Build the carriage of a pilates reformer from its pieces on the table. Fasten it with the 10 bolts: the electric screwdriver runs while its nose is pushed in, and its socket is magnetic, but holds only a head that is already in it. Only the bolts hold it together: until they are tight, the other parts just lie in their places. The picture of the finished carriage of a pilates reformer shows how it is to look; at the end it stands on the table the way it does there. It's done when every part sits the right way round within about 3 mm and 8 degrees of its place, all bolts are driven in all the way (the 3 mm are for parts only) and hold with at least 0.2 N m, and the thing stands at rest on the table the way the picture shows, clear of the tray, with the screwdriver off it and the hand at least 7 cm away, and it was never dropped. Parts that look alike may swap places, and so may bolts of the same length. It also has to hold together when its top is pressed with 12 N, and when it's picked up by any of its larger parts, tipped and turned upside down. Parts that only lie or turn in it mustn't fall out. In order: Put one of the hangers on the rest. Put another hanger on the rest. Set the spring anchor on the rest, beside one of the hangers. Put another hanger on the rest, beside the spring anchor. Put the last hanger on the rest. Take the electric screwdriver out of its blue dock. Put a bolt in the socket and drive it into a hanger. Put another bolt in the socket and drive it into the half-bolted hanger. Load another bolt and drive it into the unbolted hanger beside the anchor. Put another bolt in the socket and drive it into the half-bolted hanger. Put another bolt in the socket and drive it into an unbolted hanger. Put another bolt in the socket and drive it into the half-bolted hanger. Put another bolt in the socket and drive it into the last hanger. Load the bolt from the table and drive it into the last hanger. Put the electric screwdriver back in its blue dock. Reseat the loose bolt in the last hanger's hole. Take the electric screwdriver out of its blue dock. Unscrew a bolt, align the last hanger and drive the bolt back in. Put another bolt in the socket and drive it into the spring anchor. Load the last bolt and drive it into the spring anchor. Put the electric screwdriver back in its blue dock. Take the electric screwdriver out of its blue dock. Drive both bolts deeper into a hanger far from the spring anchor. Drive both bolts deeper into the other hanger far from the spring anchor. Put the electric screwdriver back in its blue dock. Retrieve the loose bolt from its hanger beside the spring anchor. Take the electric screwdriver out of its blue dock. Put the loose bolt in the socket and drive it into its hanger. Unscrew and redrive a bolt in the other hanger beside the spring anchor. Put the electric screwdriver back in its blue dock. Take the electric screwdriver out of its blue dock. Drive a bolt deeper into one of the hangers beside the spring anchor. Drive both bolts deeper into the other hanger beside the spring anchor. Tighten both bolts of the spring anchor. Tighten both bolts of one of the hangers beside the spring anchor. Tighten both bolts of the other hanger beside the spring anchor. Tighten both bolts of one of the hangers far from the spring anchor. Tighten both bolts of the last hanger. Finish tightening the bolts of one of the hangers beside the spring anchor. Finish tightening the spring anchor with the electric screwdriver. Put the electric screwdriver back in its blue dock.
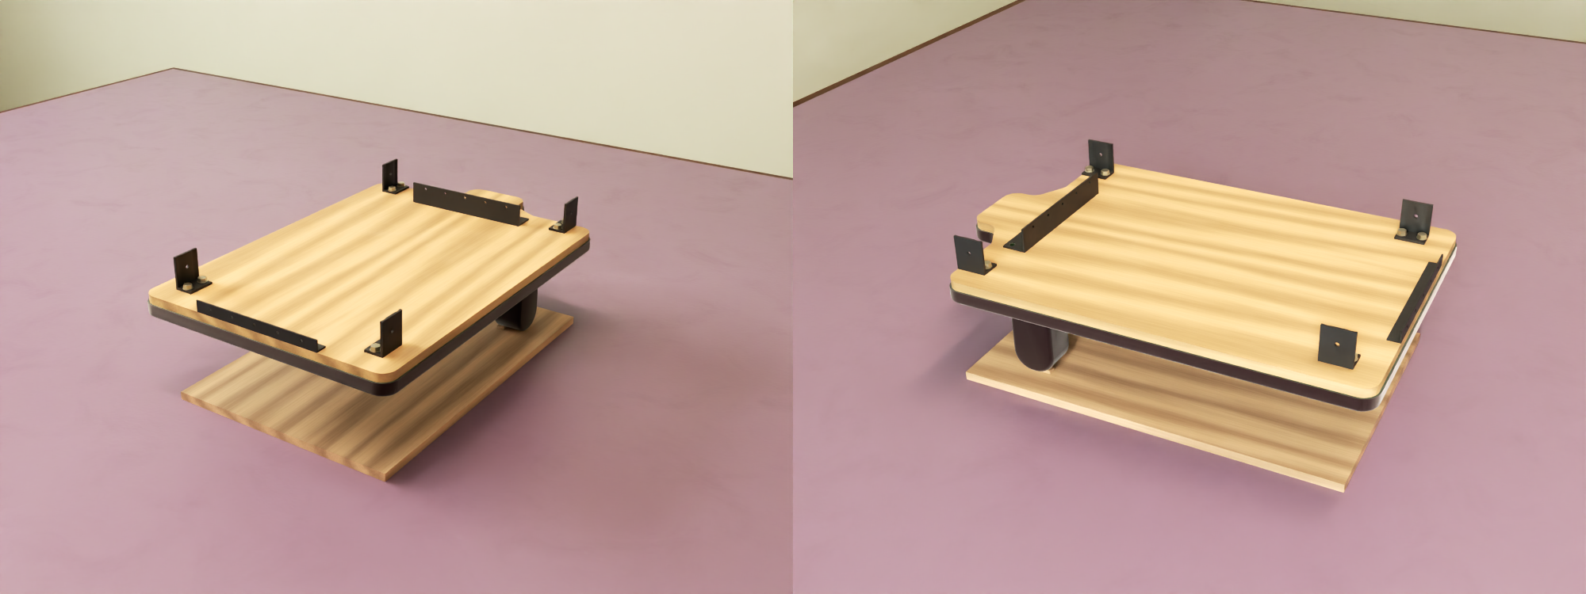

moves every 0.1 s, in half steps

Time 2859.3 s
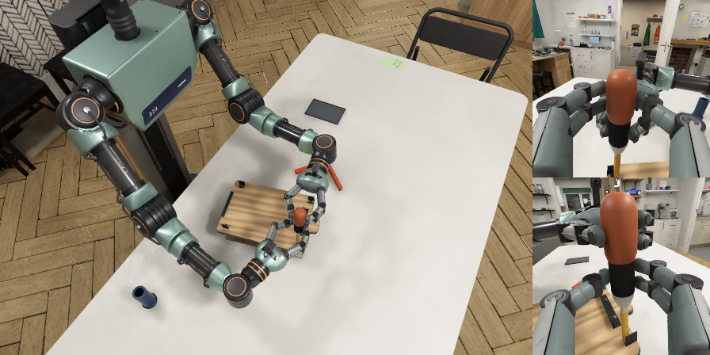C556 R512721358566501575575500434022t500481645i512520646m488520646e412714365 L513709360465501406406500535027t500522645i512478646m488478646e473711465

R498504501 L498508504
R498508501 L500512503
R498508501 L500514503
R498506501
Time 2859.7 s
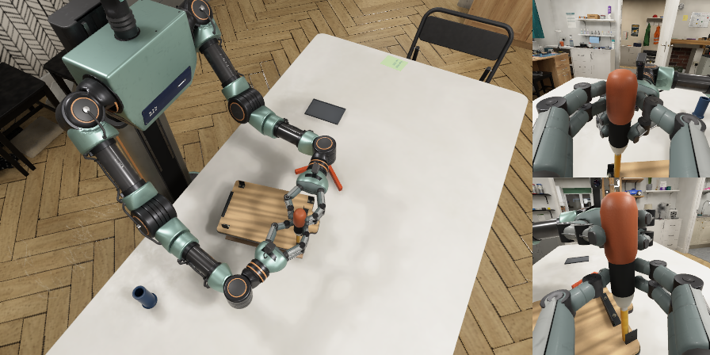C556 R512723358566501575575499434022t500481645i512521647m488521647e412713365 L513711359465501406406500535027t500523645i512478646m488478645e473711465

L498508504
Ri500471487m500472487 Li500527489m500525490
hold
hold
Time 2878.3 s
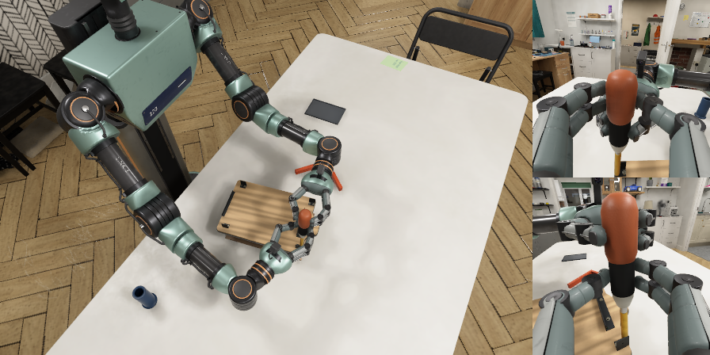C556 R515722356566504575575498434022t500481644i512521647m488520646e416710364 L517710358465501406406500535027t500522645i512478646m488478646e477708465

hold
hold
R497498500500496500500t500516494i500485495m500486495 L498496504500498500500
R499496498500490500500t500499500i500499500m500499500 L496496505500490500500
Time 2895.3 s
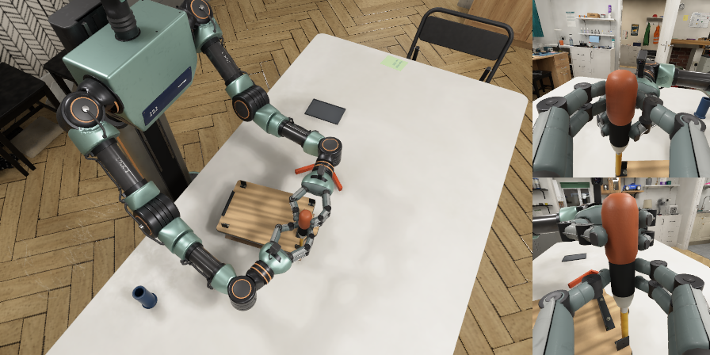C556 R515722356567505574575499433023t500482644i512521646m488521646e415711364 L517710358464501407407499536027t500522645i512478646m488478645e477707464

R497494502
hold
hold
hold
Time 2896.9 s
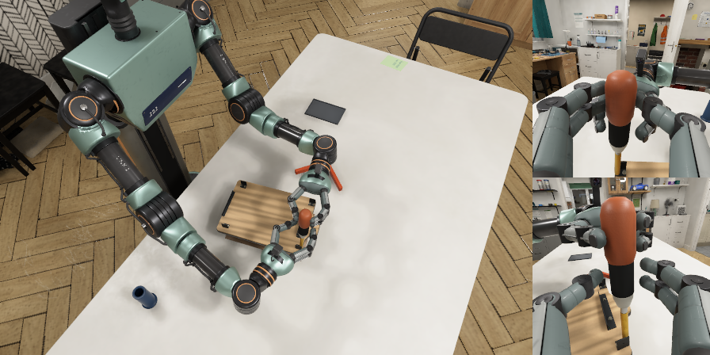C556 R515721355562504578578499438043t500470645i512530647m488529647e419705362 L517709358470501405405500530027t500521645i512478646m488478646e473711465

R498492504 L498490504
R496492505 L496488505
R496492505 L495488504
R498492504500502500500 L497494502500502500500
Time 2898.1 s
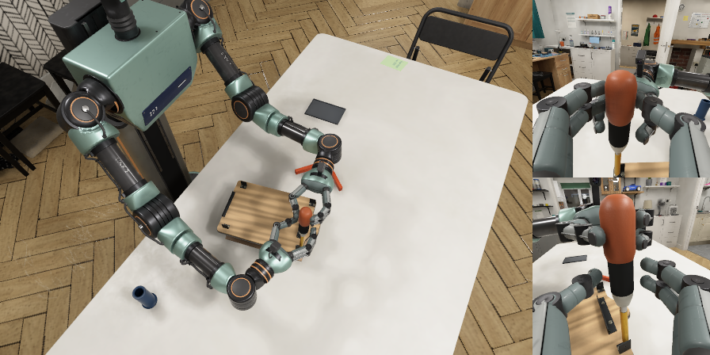C556 R515719356566504575575499434044t500469646i512530647m488530647e415710363 L517707358464501407407500536027t500521645i512478646m488478646e476708464

hold
hold
hold
hold
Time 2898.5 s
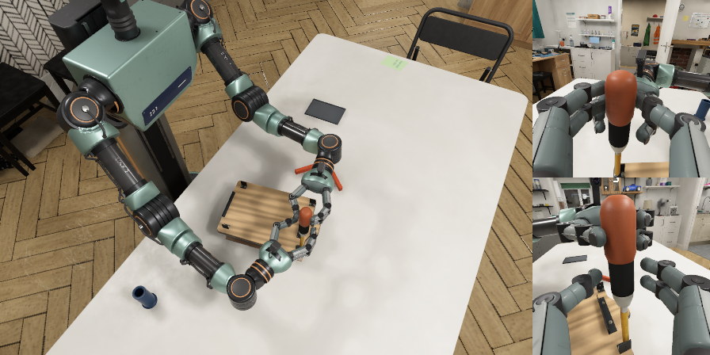C556 R515719356566504575575499434044t500469646i512530647m488530647e415710363 L517707358464501407407500536027t500521645i512478646m488478646e476708464

hold
hold
hold
hold
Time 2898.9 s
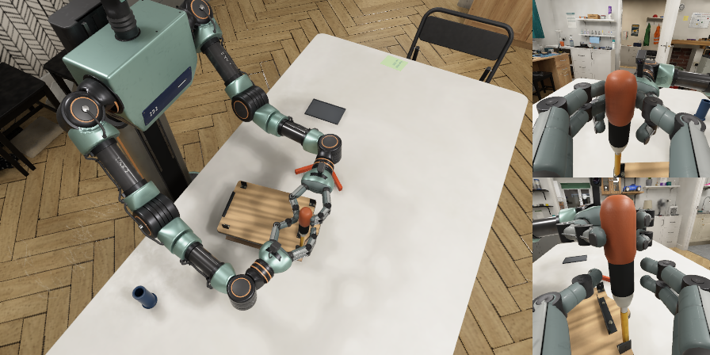C556 R515719356566504575575499434044t500469646i512530647m488530647e415710363 L517707358464501407407500536027t500521645i512478646m488478646e476708464

hold
hold
hold
Li500527489
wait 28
Lt500468484
hold
hold
hold
hold
hold
hold
hold
hold
hold
hold
hold
hold
R498500501 L498498501
R500502500497500500500 L500500500
L500500500
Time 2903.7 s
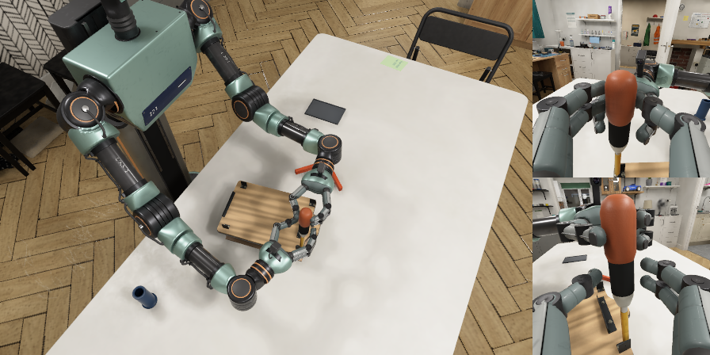C556 R515719355566505575575499434044t500469646i512530647m488530647e415710363 L517707358464501407407500536027t500521645i512478646m488478646e477707464

R500500503 L498500501
R498500504498500501500 L497500502m500526490
R498500504 L497502502
R497502502 L498502504
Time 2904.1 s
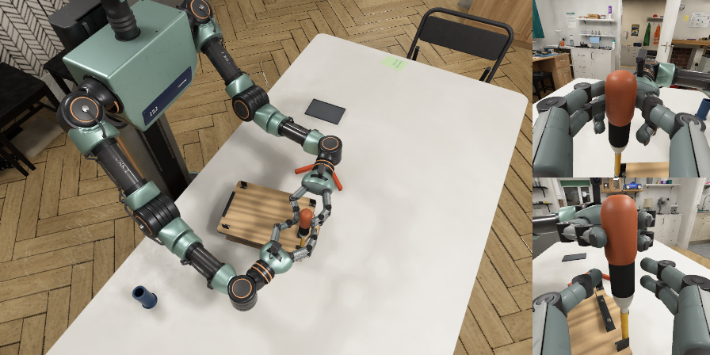C556 R515720355566506575575499434044t500469646i512530647m488530647e416710363 L517708357464501407407500536027t500521645i512478646m488478646e477707464

R497504502t500505500i500494500m500494500 L498502504
R497502502 L498502504
Rt500505500
Rt500505500i500494500m500494500
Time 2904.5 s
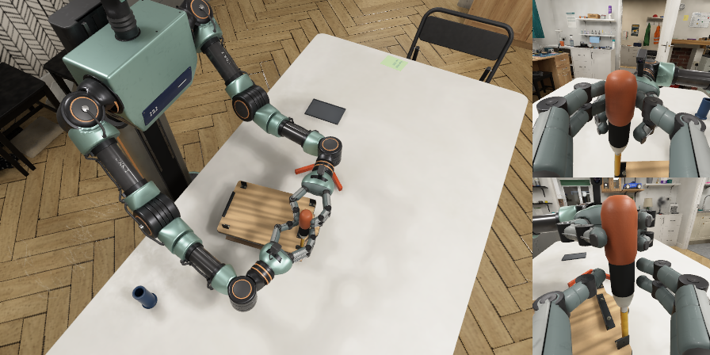C556 R515721355566506575575498434034t500474646i512525647m488525647e416709363 L517709357464501407407500536027t500521645i512478646m488478646e477707464

R498498504t500505500i500494500m500494500 L498498504
Rt500505500i500494500m500494500
Rt500505500i500500499m500499500
Rt500503499i500496499m500496499
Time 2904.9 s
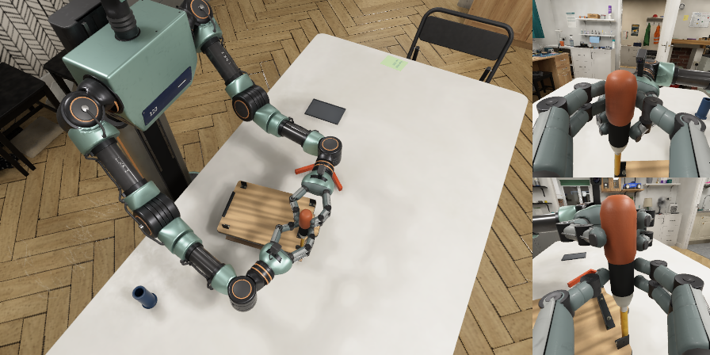C556 R515721355566506575575498434025t500480645i512521647m488521647e416709363 L517709357464501407407500536027t500522645i512478646m488478646e477707464

Rt500516494i500486495m500486495
Rt500527486i500475490m500476490
Rt500532482i500471487m500471487
Ri500472488
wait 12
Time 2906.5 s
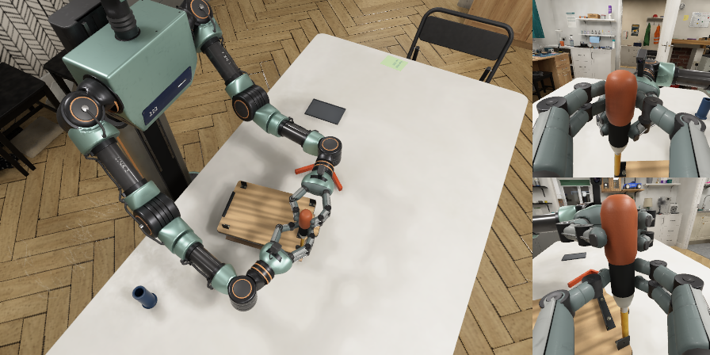C556 R515721355566506575575499434023t500481644i512521646m488521647e416709363 L517709357464501407407500536027t500521645i512478646m488478646e477707464

hold
hold
hold
hold
hold
Rt500530484
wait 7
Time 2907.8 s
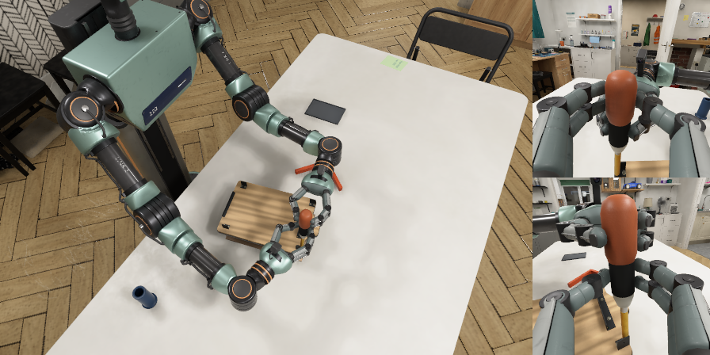C556 R515721355566506575575499434023t500481645i512521646m488521647e416709363 L517709357464501407407500536027t500521645i512478646m488478646e477707464

hold
hold
hold
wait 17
Lt500475489i500521492m500520493
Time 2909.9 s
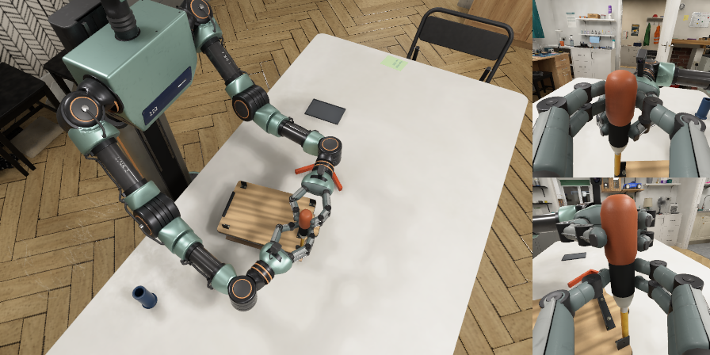C556 R515721355566506575575499434023t500481645i512521646m488521647e416709363 L517709357464501407407500536027t500522645i512478646m488478646e477707464

Lt500491497i500507498m500507498
Lt500501500i500499500m500499500
Lt500502500i500498500m500498500
Lt500503500i500497500m500497500
Rm500471487 Lt500503500i500496500m500496500
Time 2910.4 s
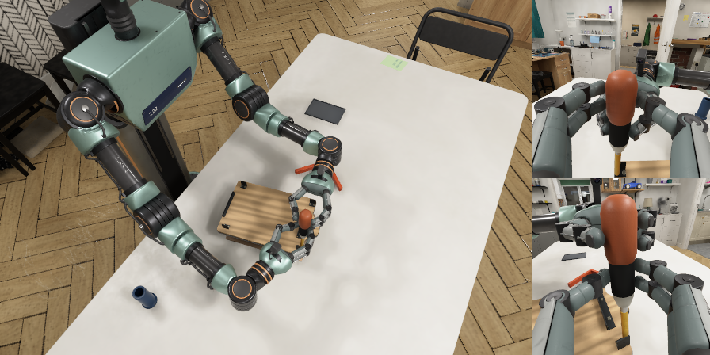C556 R515721355566506575575499434023t500481645i512521646m488521647e416709363 L517709357464501407407500536033t500525645i512476646m488475646e477707464

Lt500507500i500494500m500493500
Lm500495500
hold
Li500498500
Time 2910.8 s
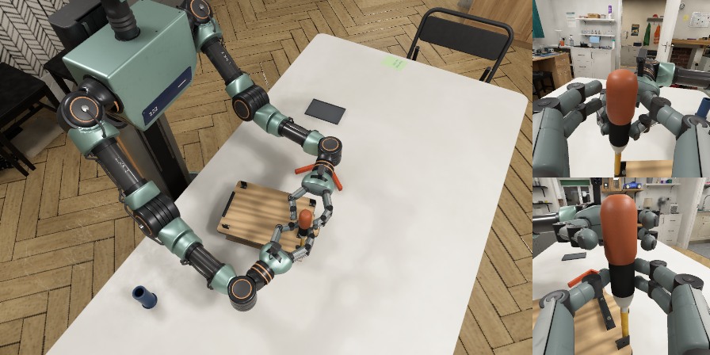C556 R515721355566506575575498434022t500481645i512520646m488520647e416710363 L517709357464501407407500536045t500532645i512470647m488469646e477707464

hold
L498498504497500502500
L499498506492500503500
L500496507491500504500
L500496507491500504500
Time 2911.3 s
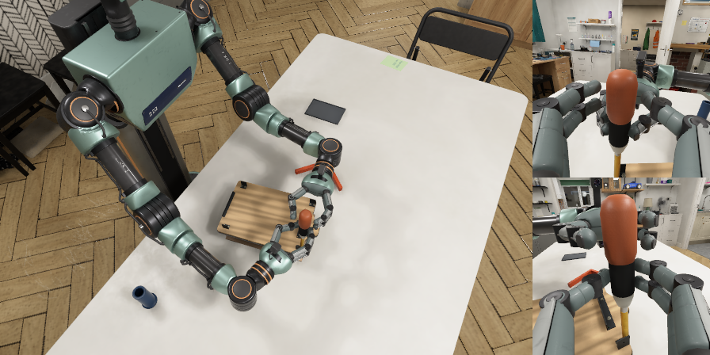C556 R515721355566506575575498434022t500481645i512520646m488520647e416710363 L517709358464497407407499536046t500532645i512469647m488469646e477707465

hold
hold
L498496504
Lt500496500i500505500m500504500
hold
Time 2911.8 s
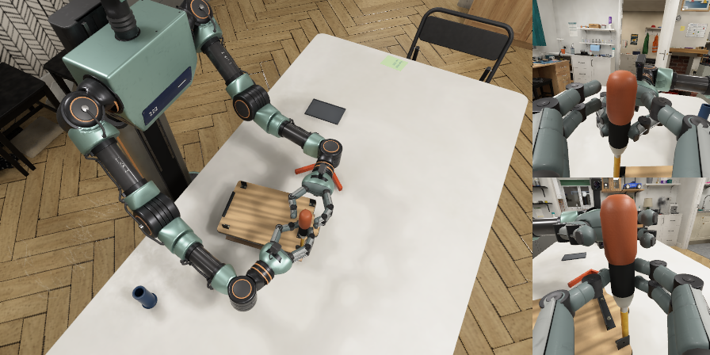C556 R515721355566506575575498434022t500481645i512520646m488520647e416710363 L517709358465494407407499536045t500531645i512470647m488470646e478707465

Lt500496500i500505500
Lt500496500i500505500m500504500
Lt500496500i500505500m500504500
Lt500496500i500505500
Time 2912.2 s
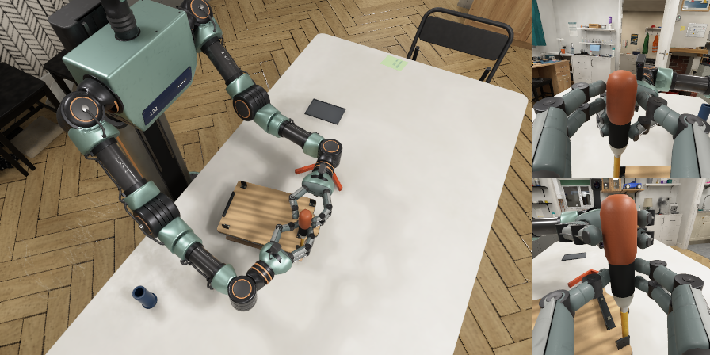C556 R515721355566506575575498434022t500481645i512520646m488520647e416710363 L517709358465494407407499536034t500526645i512476647m488475646e478707465

Lt500496500i500499500m500504500
Lt500501501i500499500
Lt500495499i500505499
Lt500481493i500516495m500513496
Lt500469486i500525491m500522492
Lt500467483i500527489m500525490
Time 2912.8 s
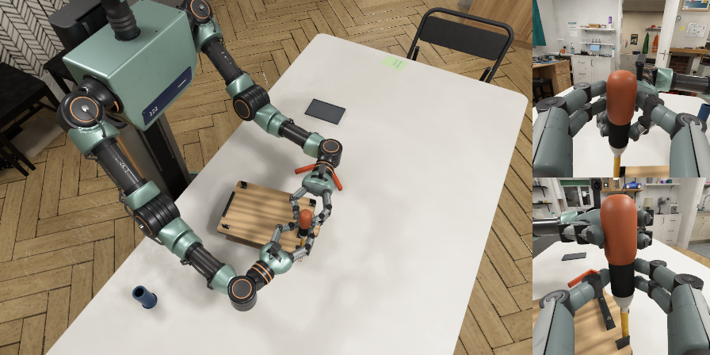C556 R515721355566506575575498434022t500481645i512520646m488520646e416710363 L517709358465494407407499536029t500523645i512477646m488477646e478707465

Lt500467483i500528489m500526490
hold
Lt500468484
hold
R497498502
R497502502 L498502504
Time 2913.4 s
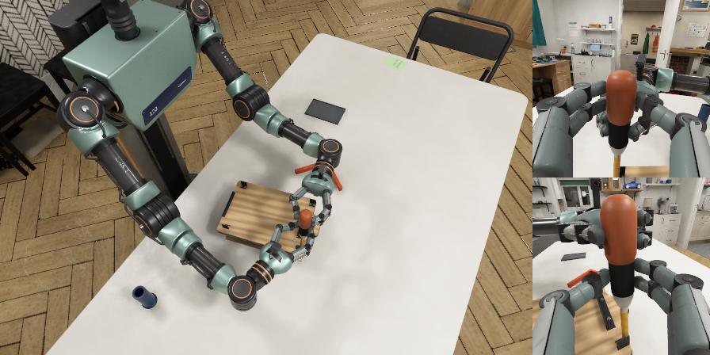C556 R515721355567506574575498433022t500481645i512520646m488520646e416710363 L517709358465494407406499535028t500522645i512477646m488477646e477707465

R497508502 L498506504
R498512501 L498510504
R498512501 L498508504
L498506504
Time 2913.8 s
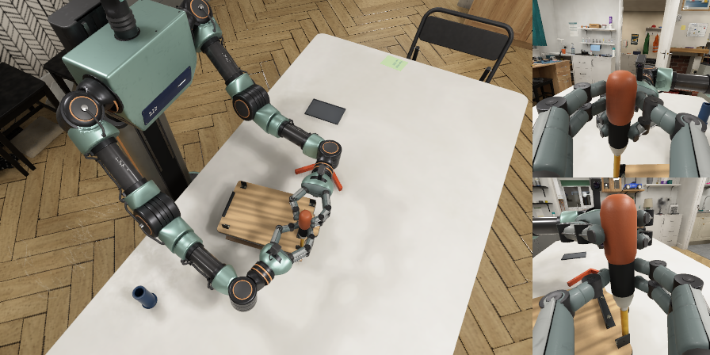C556 R515722355566505575575498434022t500481644i512520647m488520647e416709363 L517710358465494407406499535028t500522645i512478646m488477646e478707465

L498504504500502500500
Lm500526490
hold
R500504500i500471487
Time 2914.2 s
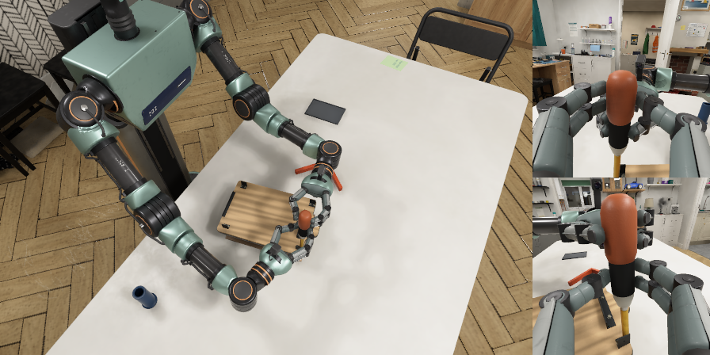C556 R515723356566505575575498434023t500481644i512521647m488521647e417709363 L517711358465494407406499535028t500523645i512478646m488478646e478707465

R500502500 L498500504
R500496500 L498494504
R500492500 L498490504
R500492500i500472488 L500490503
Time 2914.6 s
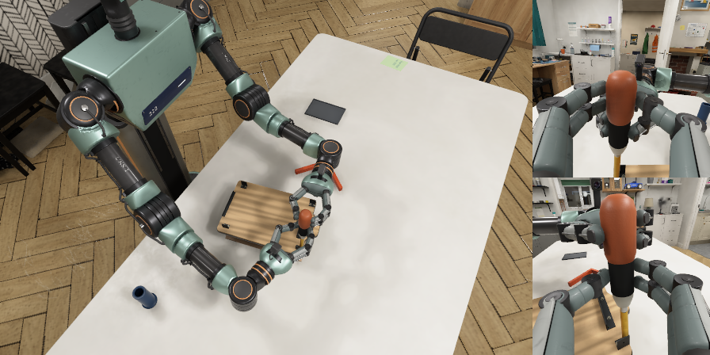C556 R515722356566506575575498434022t500481645i512520647m488520646e416709363 L517710358464494407407499536028t500522645i512478646m488477646e478707465

R500494500 L498492501
hold
R498496501
hold
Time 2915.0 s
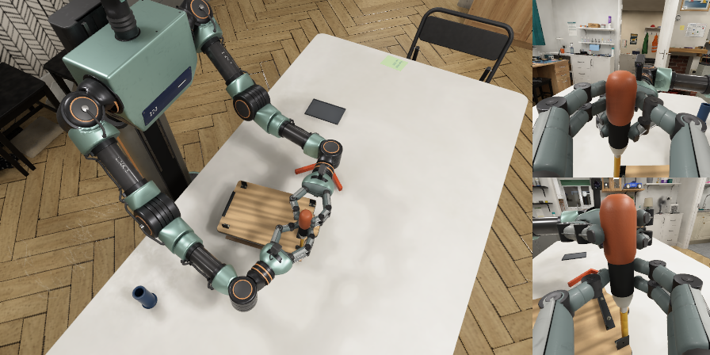C556 R515721355566506575575499434022t500480645i512520647m488520646e416709363 L517710358464494407407499536028t500522645i512478646m488477646e478707465

hold
hold
hold
hold
